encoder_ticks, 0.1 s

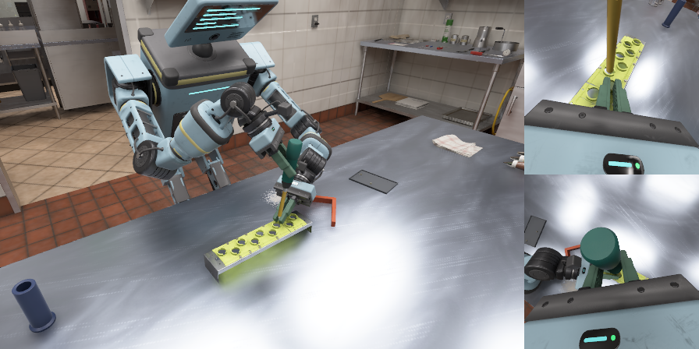R joints 96 10 -34 83 46 -93 3, 673 -57 233, 48 40 -78, 65 -76 1, 29. L joints 84 15 -57 73 84 -42 141, 642 -64 65, 31 -84 -45, -94 -34 -1, 7. Torso joints 353. Base. Camera 1175 -518 601, -70 52 -49, 60 80 0
3141,2164,1661,2997,2572,990,2077,29,3002,2215,1400,2880,3000,1575,3650,7,353,0,0,2048

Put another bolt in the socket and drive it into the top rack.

3131,2139,1632,3028,2439,994,2245,0,3002,2214,1397,2874,2998,1572,3651,9,353,0,0,2048
